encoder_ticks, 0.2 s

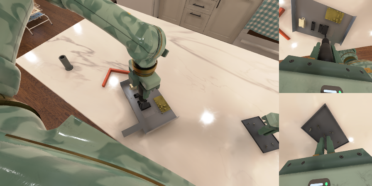R joints 45 32 -30 65 81 -117 -148, 519 -376 30, -9 -3 -100, 28 -96 0, 9. L joints 111 37 -116 128 113 -83 81, 359 143 202, 0 1 -100, -52 -85 -1, 34. Torso joints 338. Base. Head 28 58. Camera 127 32 599, 47 25 -85, 47 -88 0
2556,2417,1705,2787,2972,714,367,9,3316,2469,728,3505,3334,1101,2968,34,338,0,0,2048,2368,2707

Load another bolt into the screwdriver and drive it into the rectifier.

2553,2416,1706,2786,2967,723,363,10,3318,2469,729,3506,3335,1100,2969,25,338,0,0,2048,2367,2707
